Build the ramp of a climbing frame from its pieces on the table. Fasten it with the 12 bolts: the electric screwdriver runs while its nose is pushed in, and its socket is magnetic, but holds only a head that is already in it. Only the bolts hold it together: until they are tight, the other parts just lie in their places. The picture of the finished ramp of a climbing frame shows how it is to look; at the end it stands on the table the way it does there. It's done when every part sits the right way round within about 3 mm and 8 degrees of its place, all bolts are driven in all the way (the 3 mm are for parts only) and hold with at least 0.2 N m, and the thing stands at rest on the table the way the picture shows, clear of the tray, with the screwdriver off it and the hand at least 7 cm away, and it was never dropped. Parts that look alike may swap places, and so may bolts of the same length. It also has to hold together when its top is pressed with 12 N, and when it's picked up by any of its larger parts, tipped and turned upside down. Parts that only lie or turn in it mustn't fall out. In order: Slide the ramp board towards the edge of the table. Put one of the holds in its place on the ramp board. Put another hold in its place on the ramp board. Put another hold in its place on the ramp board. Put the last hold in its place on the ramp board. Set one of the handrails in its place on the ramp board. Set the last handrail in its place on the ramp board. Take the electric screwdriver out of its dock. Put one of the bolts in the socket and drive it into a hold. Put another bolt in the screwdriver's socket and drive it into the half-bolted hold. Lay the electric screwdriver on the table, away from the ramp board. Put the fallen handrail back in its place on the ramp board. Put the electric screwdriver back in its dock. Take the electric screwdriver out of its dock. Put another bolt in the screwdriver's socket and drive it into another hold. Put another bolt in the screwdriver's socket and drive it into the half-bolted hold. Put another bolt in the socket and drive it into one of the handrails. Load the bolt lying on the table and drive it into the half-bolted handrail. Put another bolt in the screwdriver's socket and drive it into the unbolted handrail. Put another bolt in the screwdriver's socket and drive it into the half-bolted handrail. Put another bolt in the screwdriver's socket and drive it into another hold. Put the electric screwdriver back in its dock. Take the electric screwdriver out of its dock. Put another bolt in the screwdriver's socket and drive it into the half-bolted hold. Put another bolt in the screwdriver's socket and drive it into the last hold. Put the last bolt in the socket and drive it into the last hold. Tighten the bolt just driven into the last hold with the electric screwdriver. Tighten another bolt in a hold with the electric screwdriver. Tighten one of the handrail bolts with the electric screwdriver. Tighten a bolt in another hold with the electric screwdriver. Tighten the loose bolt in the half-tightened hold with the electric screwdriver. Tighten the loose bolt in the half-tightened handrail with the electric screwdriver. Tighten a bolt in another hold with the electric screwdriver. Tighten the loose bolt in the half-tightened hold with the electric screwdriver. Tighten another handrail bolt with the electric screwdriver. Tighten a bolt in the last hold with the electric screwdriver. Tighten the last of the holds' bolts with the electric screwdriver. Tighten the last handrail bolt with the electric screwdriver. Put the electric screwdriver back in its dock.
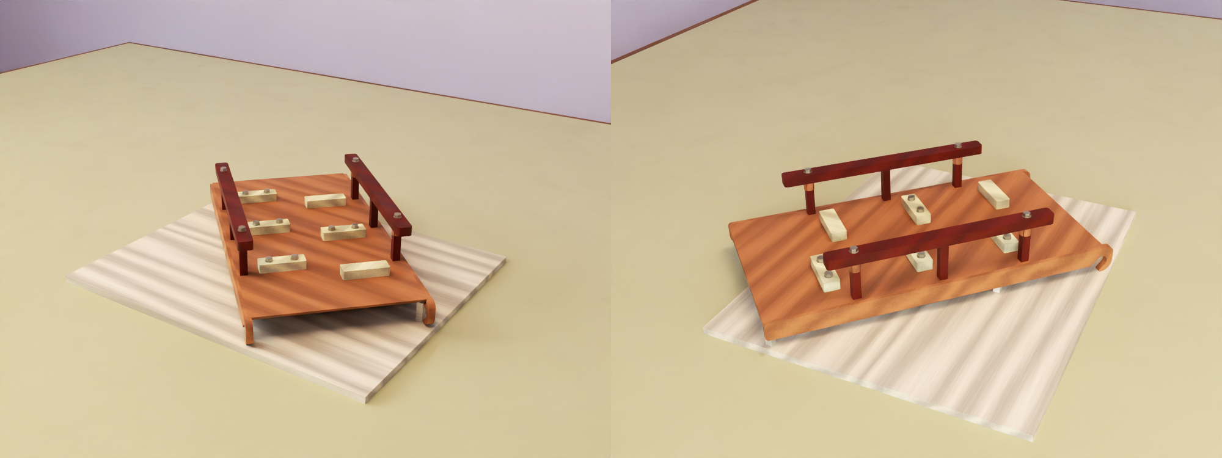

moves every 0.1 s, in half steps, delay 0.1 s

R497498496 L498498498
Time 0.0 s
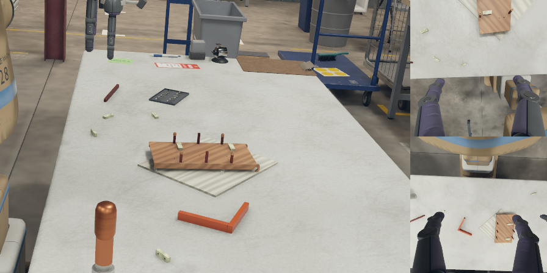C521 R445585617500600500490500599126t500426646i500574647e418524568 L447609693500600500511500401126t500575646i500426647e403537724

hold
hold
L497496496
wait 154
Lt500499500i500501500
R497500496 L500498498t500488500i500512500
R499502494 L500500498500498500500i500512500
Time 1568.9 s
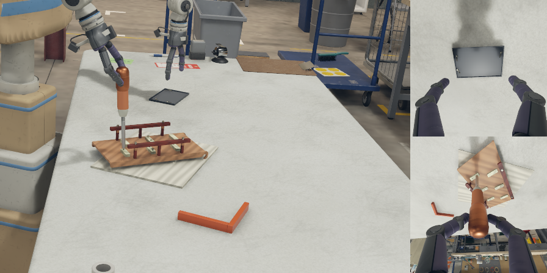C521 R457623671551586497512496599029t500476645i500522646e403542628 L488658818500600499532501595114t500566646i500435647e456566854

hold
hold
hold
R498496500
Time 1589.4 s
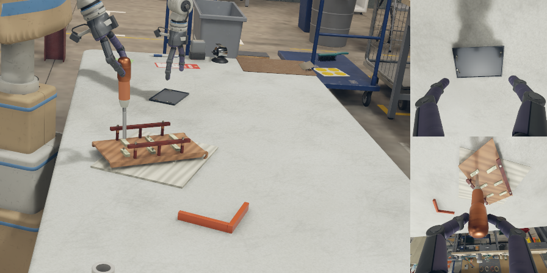C521 R458616671550586497512496599029t500476645i500521646e401537629 L488658818500600499532500595114t500566646i500435647e456566854

R509434496501500508500
R512430500501500508500e486462513
R508438500501500508500
R502454500e488466514
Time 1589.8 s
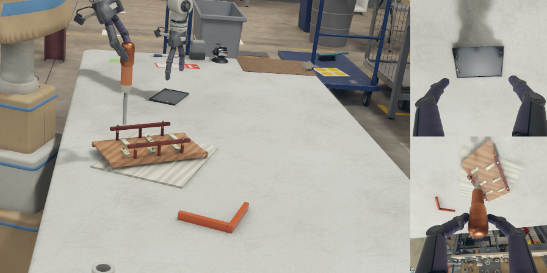C521 R460605671546589498513496599029t500476645i500521646e398530630 L488658818500600499532500595114t500566646i500435647e456566854

R500470498500500502500
R500486498e497484507
hold
hold
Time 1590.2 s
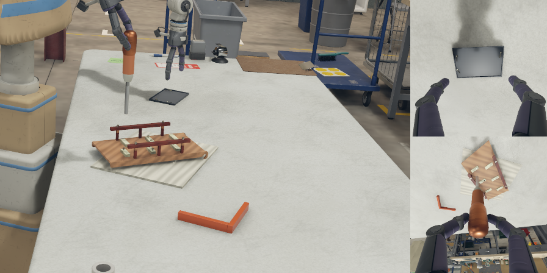C521 R461599670544590498513496599029t500476645i500521646e396525632 L488658818500600499532501595114t500566646i500435647e456566854

hold
hold
hold
hold
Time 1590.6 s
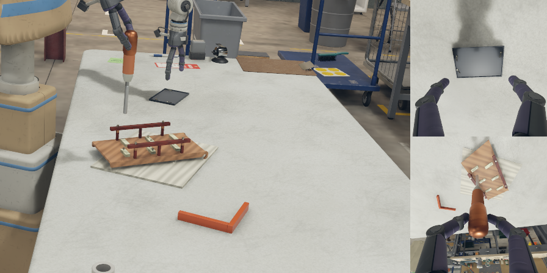C521 R461599670544590498513496599029t500476645i500521646e396525632 L488658818500600499532500595114t500566646i500435647e456566854

hold
hold
hold
hold
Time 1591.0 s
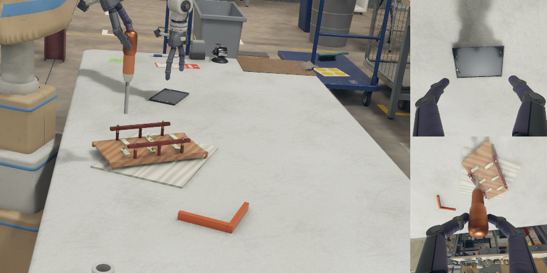C521 R461599670544590498513496599029t500476645i500521646e396525632 L488658818500600499532500595114t500566646i500435647e456566854

hold
hold
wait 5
B500499500
B503493500
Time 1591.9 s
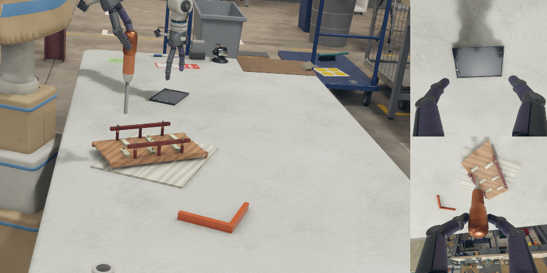C521 R461599670544590498513496599029t500476645i500521646e396525632 L488658818500600499532501595114t500566646i500435647e456566854

B507483500
B512473500
B516463499
B519453499
